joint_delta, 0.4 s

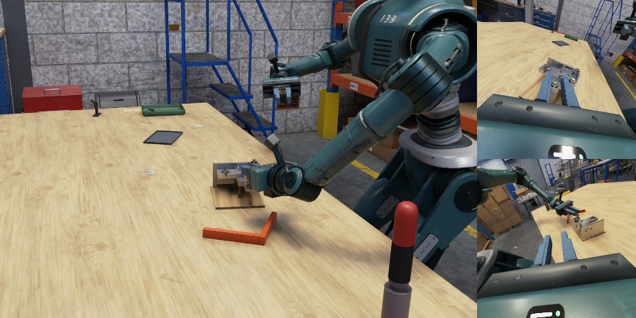R joints 17 69 -38 123 143 -40 99, 342 -112 958, 9 98 -16, 99 -10 -10, 20. L joints 84 61 -132 95 -138 -44 25, 462 194 854, 41 -90 -16, -91 -42 0, 19. Torso joints 366. Base. Camera 585 1378 1267, -7 -95 -31, -100 7 1

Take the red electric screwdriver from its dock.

R504503501503501501506500 L594576466555429521584500 T496
